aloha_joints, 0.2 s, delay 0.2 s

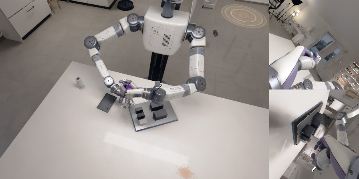R joints 64 51 -89 96 -9 16 -10, 613 -88 873, 87 43 -24, -46 89 -8, 5, tips 17 33 107, 18 62 108, 6 43 74, -10 40 66, -22 39 59. L joints 61 15 -53 77 130 -36 20, 586 -132 1125, -48 -87 7, -87 48 -10, 0, tips 42 -65 100, 20 -38 75, 5 -38 74, -10 -36 73, -25 -39 72. Torso joints 646. Base. Camera 1045 81 1784, -54 -16 -83, -30 95 2
[1.066, 0.264, -0.920, 1.347, 2.276, -0.627, 0.350, 0.00, 0.042, -0.065, 0.100, 0.020, -0.038, 0.075, 0.005, -0.038, 0.074, -0.010, -0.036, 0.073, -0.025, -0.039, 0.072, 1.113, 0.882, -1.557, 1.676, -0.159, 0.277, -0.171, 0.05, 0.017, 0.033, 0.107, 0.018, 0.062, 0.108, 0.006, 0.043, 0.074, -0.010, 0.040, 0.066, -0.022, 0.039, 0.059, 0.646, 0.000, 0.000, 0.000]

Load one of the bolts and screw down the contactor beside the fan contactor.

[0.936, 0.333, -0.913, 1.438, 2.295, -0.623, 0.257, 0.00, 0.034, -0.066, 0.102, 0.022, -0.042, 0.053, 0.007, -0.041, 0.052, -0.009, -0.042, 0.046, -0.023, -0.040, 0.045, 1.661, 0.915, -2.006, 1.700, -0.300, 0.326, 0.323, 0.00, 0.018, 0.036, 0.105, 0.018, 0.059, 0.107, 0.006, 0.043, 0.071, -0.010, 0.040, 0.064, -0.021, 0.039, 0.057, 0.646, 0.000, 0.000, 0.000]
